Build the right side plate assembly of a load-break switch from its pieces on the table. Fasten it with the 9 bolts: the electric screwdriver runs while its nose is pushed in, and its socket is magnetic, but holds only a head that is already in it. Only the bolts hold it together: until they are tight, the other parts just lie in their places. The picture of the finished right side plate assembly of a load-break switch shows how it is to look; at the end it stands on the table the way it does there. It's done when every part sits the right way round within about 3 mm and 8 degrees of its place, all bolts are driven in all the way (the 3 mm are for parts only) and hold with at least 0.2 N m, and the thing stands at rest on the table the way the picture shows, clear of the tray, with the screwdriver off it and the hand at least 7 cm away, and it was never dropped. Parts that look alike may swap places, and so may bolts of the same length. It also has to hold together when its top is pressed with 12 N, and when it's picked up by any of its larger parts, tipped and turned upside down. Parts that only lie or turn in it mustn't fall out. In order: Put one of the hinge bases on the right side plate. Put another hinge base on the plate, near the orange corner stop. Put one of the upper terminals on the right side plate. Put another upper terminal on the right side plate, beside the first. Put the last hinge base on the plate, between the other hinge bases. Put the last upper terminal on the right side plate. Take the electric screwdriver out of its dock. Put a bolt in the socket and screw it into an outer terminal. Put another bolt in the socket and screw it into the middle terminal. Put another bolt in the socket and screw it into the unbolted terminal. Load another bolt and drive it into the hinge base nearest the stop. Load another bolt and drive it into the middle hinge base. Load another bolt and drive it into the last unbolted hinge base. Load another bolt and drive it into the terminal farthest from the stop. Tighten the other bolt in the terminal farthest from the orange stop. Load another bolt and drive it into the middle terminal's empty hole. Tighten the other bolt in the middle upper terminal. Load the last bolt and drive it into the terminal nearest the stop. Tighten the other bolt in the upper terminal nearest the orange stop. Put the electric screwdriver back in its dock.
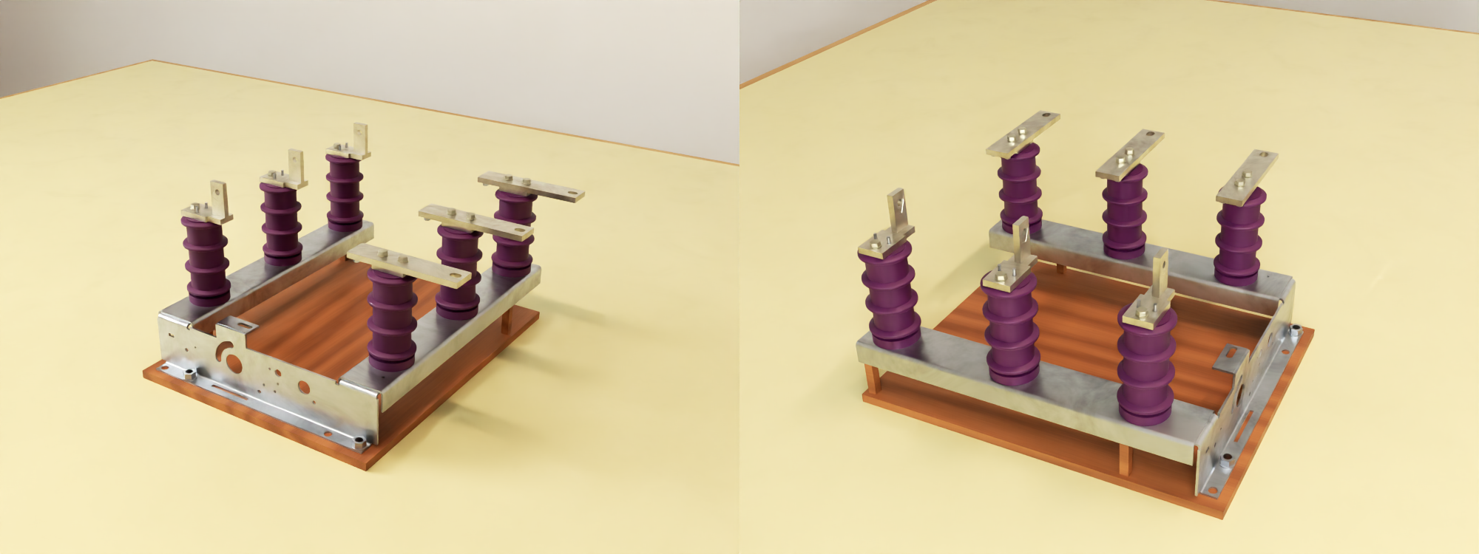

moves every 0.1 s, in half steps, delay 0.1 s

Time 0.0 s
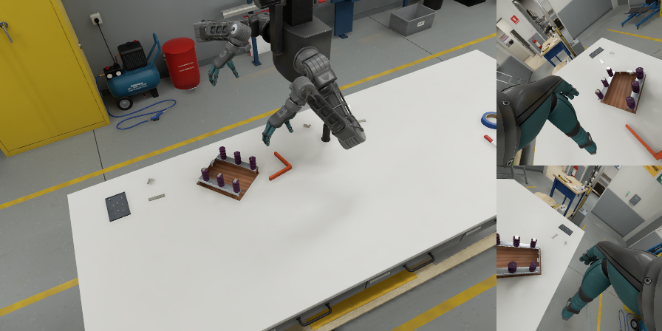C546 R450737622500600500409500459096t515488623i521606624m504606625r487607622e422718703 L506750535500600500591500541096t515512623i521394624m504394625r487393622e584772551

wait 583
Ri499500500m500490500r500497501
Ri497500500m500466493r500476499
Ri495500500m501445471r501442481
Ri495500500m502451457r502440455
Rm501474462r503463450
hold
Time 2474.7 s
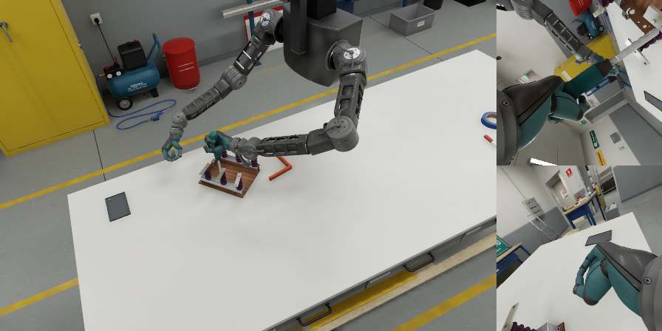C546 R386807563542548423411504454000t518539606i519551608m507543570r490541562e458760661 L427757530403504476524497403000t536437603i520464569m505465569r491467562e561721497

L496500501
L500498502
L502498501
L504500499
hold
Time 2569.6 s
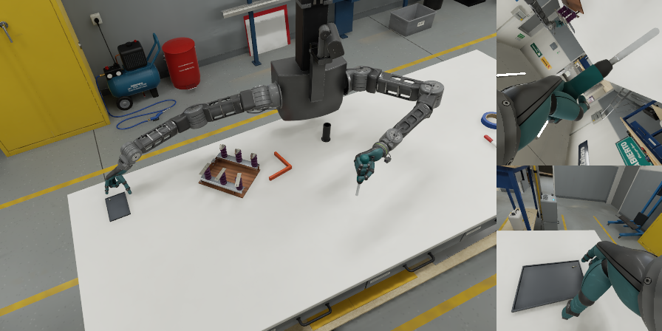C546 R317823533502592462401507512072t515488623i516606624m506543575r490541566e411778608 L586769487484504401599497484000t535437603i519464569m505465569r491467562e678759596

hold
hold
hold
hold
Li502492488
hold
hold
hold
hold
Lr499492491
hold
Li501492488
hold
hold
hold
Lm500488491
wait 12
Lm500489491
hold
hold
hold
hold
hold
hold
hold
hold
hold
hold
hold
Li500492488
Lr499492491
hold
Li501492488
hold
R499500496
R501500485
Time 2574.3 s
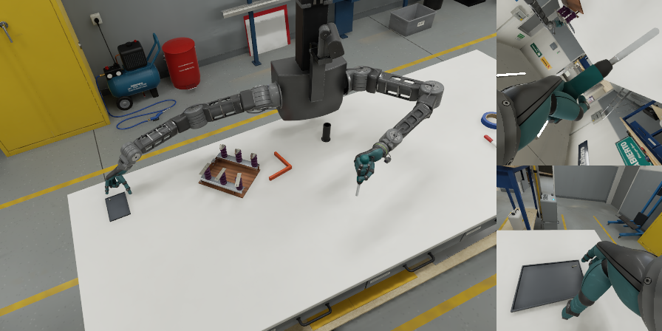C546 R317824534502592462401507512072t515488623i516606624m506543575r490541566e411778608 L586770487484504401599497484000t535437603i520464569m506465569r491467562e678759596

R503502472
R505506462
R503512462500498500500
R503516477
R500520492 L500500500
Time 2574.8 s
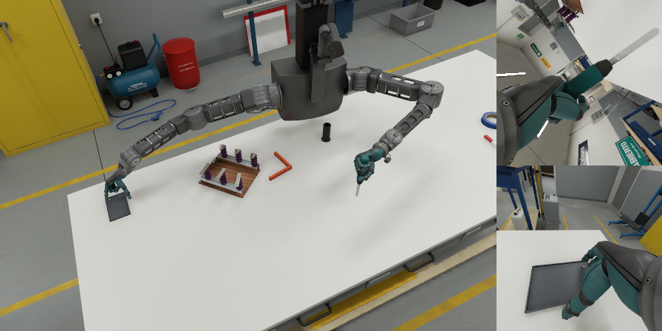C546 R317825526502592462401507511072t515488623i516606624m506543575r490541566e411774601 L586770487484504401599497484000t535437603i520464569m506465569r491467562e678759596

R500518500
R500512502
hold
hold
R504502501 Li502492488
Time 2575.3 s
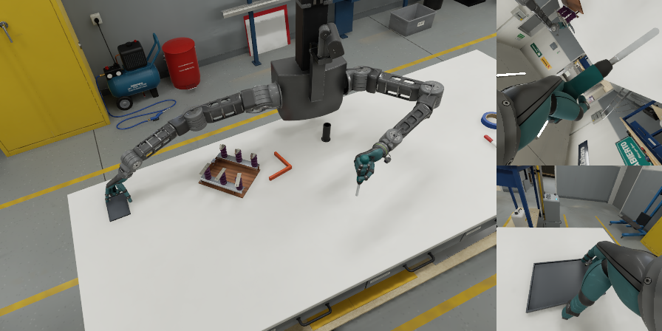C546 R317829525502592462401506511071t515488623i515606624m506543575r490541566e411773599 L586770487484504401599497484000t535437603i520464569m506465569r491467562e678759596

R507502502
R505502503
R505500503
R504500501 Li501492488
R505500503
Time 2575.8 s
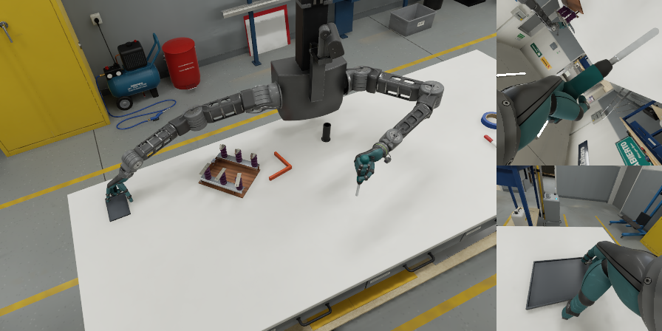C546 R318829526502592462401507511072t515488623i516606624m506543575r490541566e411775602 L586770487484504401599497484000t536437603i520464569m506465569r491467562e678759596

R505500503
R505500503
hold
R502498501
hold
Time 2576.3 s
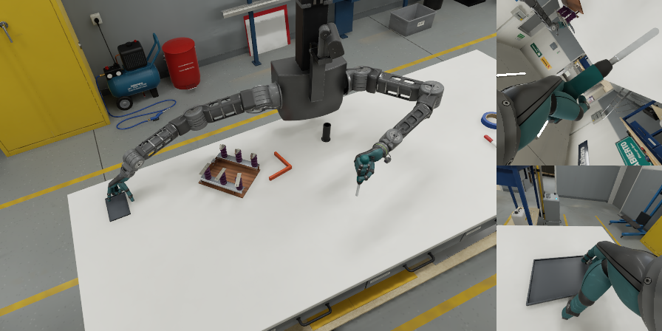C546 R319829527502592462401507511072t515488623i516606624m506543575r490541566e411776604 L586770487484504401599497484000t536437603i520464569m506465569r491467562e678759596

R502494501
R500482500 Lm499489491
R499474504
R496478517
R493488531
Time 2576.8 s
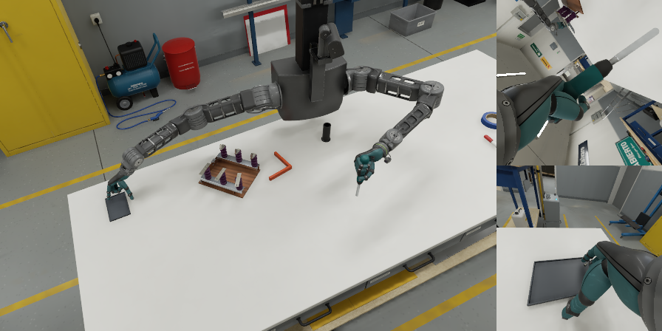C546 R320825527502592462401507511072t515488623i516606624m506543575r490541566e411777605 L586770487484504401599497484000t536437603i520464569m505465569r491467562e678759596

R494496532 Lr500491492
R496500526
R497500513
Lm500489491
hold
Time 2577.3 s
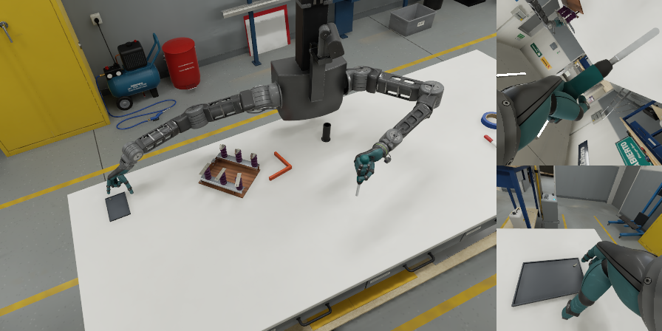C546 R318824534502592462401507511072t515488623i516606624m506543575r490541566e411780611 L586770487484504401599497484000t536437603i520464569m505465569r491467563e678759596

hold
hold
hold
hold
Lr499492491
hold
hold
Li501492488
Lm500489491
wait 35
Lm501489491
hold
hold
hold
hold
Lm499489491
hold
hold
hold
hold
hold
hold
hold
hold
hold
hold
hold
hold
hold
hold
hold
hold
hold
hold
hold
hold
hold
hold
hold
R502504491 Li501492487
R502510485
R503512481500502500500
